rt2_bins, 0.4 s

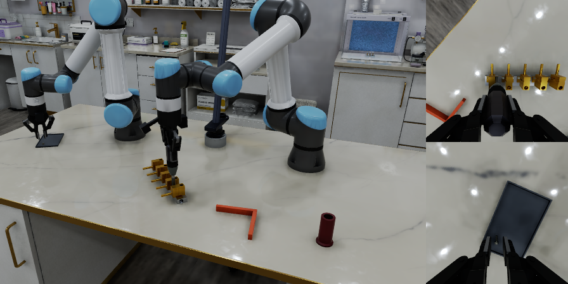R 301 -727 54, -6 -9 -99, -81 58 0, 20. L 491 32 174, -1 1 -100, -68 -74 0, 34. Camera 1453 545 674, -86 -33 -39, -36 93 1

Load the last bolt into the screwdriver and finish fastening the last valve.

0 128 127 124 128 128 128 213 128 129 136 128 128 128 255
